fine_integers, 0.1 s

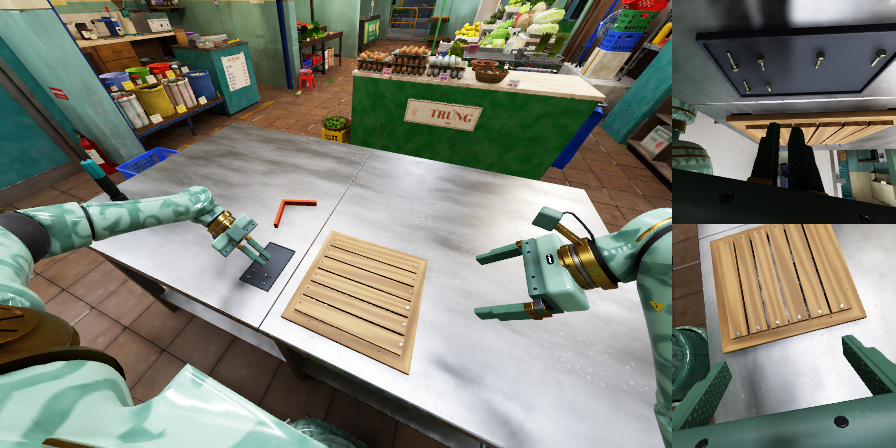R 461 -136 192, 1 59 -81, 100 -3 -1, 110. L 412 350 65, -2 -77 -64, 96 -19 19, 10. Base. Head 23 46. Camera 162 32 562, 64 27 -72, 39 -92 0
46073,-13637,19215,-18916,-18328,-6079,10967,41205,35022,6455,18912,14191,-6904,1016,0,0,0,4036,7963

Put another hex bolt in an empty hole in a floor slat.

46060,-13649,19220,-18919,-18332,-6076,10967,40107,37716,5687,17405,16140,-8063,1016,3,-10,1,4061,7951
